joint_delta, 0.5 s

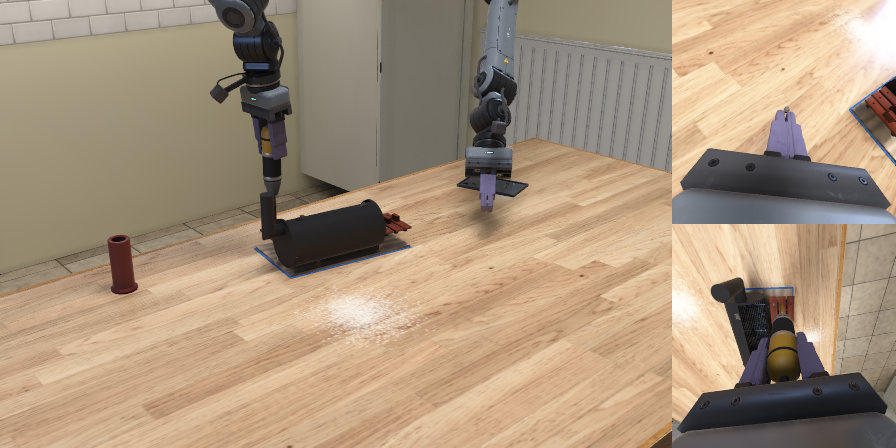R joints 63 77 -116 118 -39 -21 28, 242 -357 212, 0 12 -99, -100 0 0, 36. L joints 33 20 -94 59 4 -6 -128, 471 10 73, 48 -55 -69, -76 -65 -1, 2. Torso joints 666. Base. Camera 1435 -1183 647, -71 59 -38, 64 77 -1

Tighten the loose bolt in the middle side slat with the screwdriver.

R510516509520480497506464 L500499500499500500500498 B500500500
